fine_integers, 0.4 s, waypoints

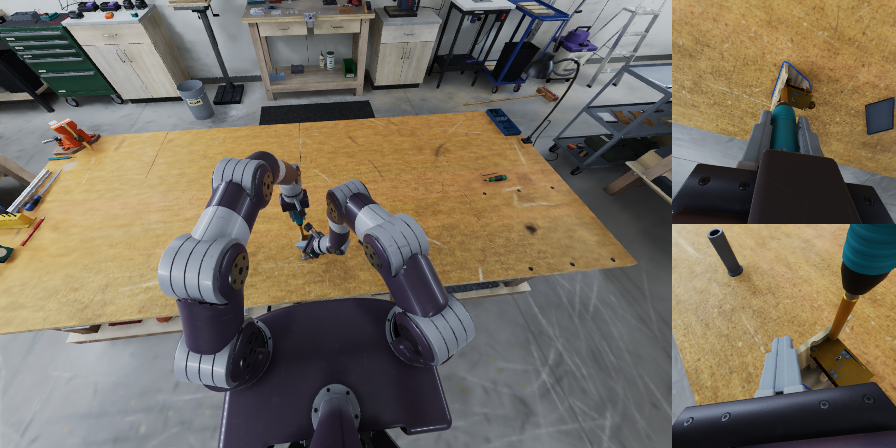R 447 97 129, 37 68 -63, 88 -47 0, 0. L 513 87 242, 0 0 -100, 13 -99 0, 29. Base. Camera 8 -7 952, 54 -6 -84, -10 -99 0
44656,9750,12879,-21470,-12843,-10167,0,51338,8726,24206,-31310,-2104,8,2940,0,0,0

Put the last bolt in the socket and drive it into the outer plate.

44618,9656,12419,-21573,-12856,-10047,0,51426,8769,23657,-31303,-2096,-49,0,6,9,0
